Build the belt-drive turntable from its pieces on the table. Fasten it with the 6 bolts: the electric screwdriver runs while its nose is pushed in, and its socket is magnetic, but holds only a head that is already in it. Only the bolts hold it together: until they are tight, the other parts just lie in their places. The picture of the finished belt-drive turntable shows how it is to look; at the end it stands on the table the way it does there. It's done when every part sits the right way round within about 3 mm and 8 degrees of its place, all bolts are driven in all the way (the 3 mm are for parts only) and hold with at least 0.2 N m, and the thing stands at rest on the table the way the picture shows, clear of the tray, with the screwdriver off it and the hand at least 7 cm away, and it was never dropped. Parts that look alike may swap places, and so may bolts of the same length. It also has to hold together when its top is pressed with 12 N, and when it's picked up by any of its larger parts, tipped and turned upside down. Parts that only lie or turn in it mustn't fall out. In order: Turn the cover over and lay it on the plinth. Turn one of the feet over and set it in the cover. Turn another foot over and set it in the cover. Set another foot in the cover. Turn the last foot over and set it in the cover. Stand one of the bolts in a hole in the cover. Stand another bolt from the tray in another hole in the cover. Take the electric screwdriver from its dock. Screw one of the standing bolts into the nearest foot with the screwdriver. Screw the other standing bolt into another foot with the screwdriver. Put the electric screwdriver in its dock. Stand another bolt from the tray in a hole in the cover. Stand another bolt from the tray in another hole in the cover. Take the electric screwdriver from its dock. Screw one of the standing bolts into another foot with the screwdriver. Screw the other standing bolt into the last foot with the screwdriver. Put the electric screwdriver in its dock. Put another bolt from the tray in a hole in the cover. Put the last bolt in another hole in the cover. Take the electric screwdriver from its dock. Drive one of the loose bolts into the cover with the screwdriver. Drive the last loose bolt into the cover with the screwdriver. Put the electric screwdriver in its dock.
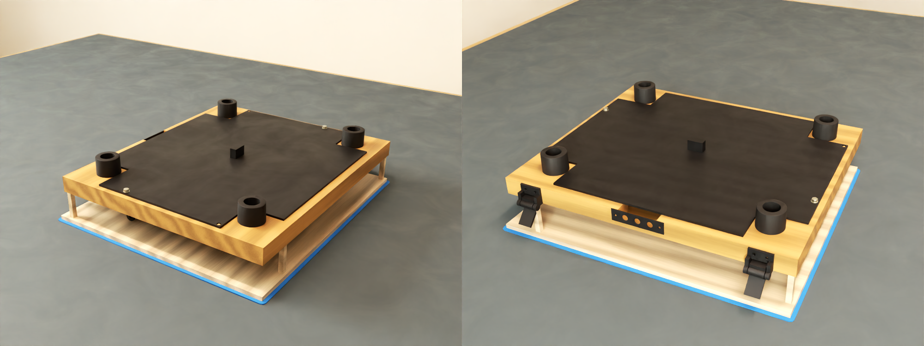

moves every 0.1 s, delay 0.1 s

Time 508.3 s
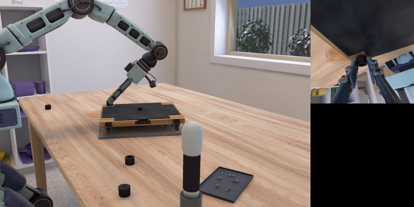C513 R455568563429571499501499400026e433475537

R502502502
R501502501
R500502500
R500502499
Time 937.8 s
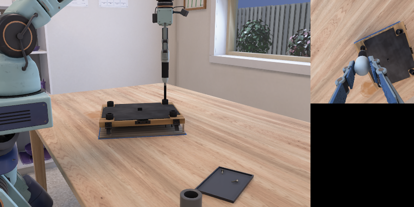C513 R511522570499600502496502400035e456448500

hold
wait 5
R500500500
R500501500
R500501500
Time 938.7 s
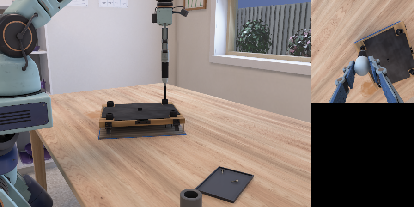C513 R511522570499600502496502400035e456448500

R500501500
hold
R500500499
R501500499
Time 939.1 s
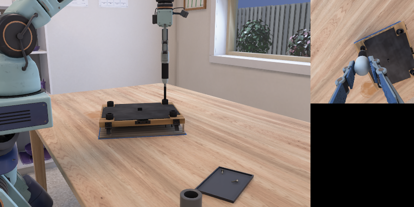C513 R511523570499600502496502400035e456448500

hold
R500500500
R499500500
R499501500
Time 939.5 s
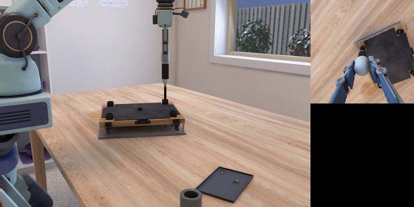C513 R512523570499600502496502400035e456448500

hold
R500499500
hold
hold
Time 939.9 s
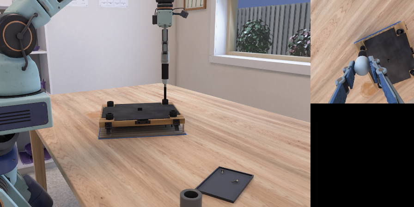C513 R511523570499600502496502400035e456448500

hold
hold
hold
hold
R500499500
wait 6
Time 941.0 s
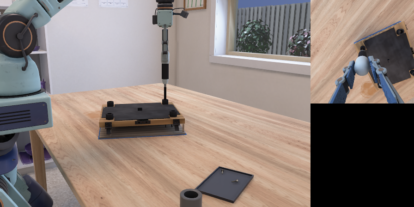C513 R511523570499600502496502400035e456448500

hold
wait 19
R500501500
R500503500
R500505500
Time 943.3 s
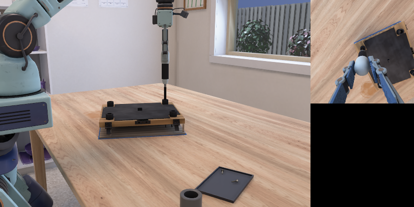C513 R511523570499600502496502400035e456448500

hold
R500505500
hold
R500505500
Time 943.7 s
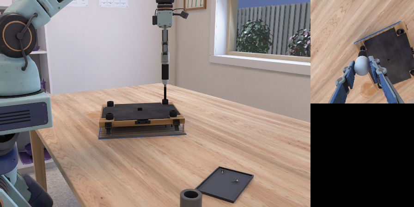C513 R511524570499600502496502400035e456448500

hold
R500505500
hold
R500505500
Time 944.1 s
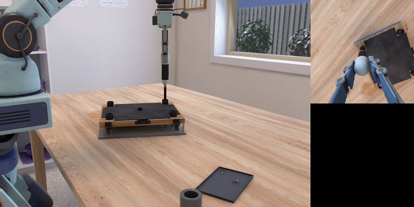C513 R511524570499600502496502400035e456448500

R500505500
hold
R500506500
hold
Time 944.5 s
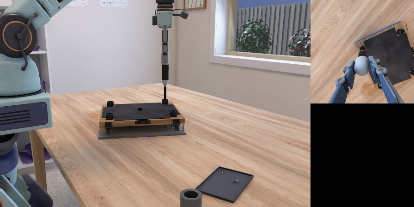C513 R511524570499600502496502400035e456448500

hold
hold
hold
hold
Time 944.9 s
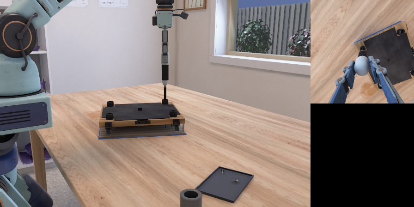C513 R511525570499600502496502400035e456448500

hold
R500506500
hold
hold
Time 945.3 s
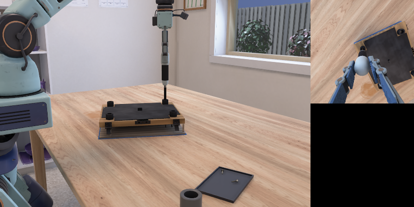C513 R511525570499600502496502400035e456448500

hold
hold
hold
hold
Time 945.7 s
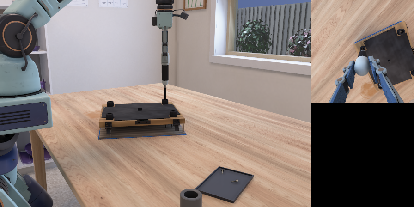C513 R511525570499600502496502400035e456448500

R500506501
hold
hold
R500505500
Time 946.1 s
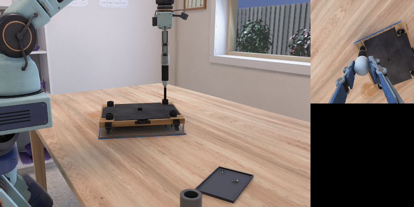C513 R511525570499600502496502400035e456448500

hold
hold
R500506500
hold
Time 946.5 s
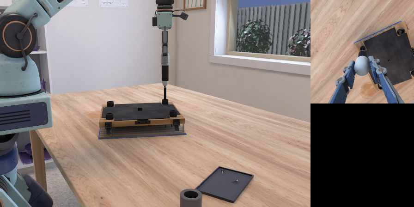C513 R511525570499600502496502400035e456448500

hold
hold
hold
hold
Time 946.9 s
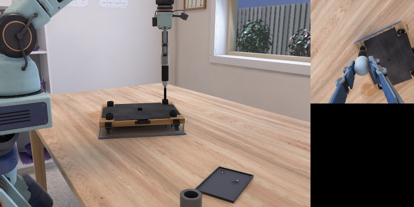C513 R511526570499600502496502400035e456448500

hold
hold
hold
Re497503505
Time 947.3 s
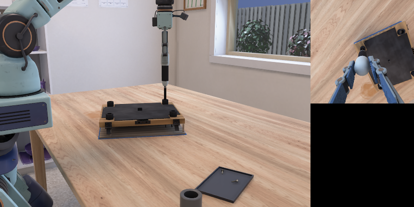C513 R511526570500600502497502400035e456448500

hold
hold
hold
hold
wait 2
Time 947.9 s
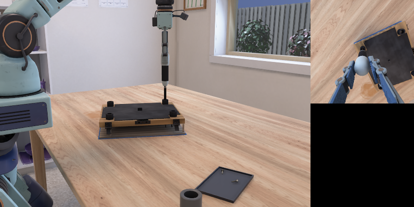C513 R511526570500600502496502400035e456448501

hold
hold
hold
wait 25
R500500501
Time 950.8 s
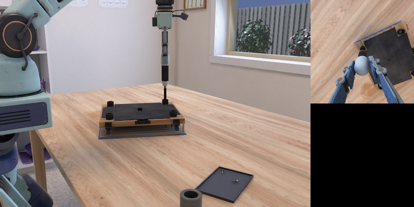C513 R511526570500600502496502400035e456448501

R500493501
R498488501
R496481500
R489481496
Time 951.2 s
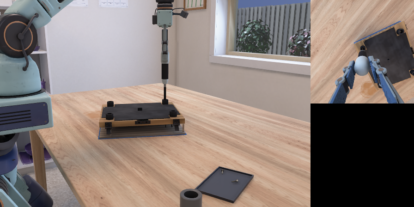C513 R511522571499600502496501400035e456448501

R482488493
R473493489e479475489
R466494486
R460495483
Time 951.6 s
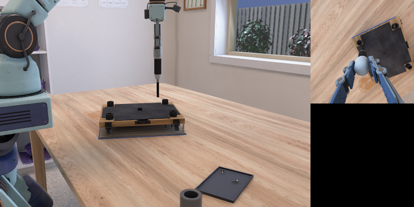C513 R502518567500600502496502400035e449440497

R455495481
R451497480499500501500
R447499481
R448501482
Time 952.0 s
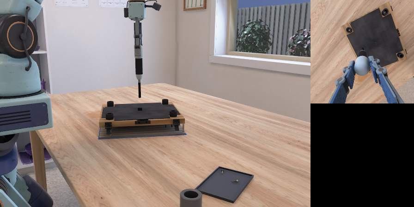C513 R481517559500600502497502400035e436426486

R452501482
R458501484
R465501486
R470501489
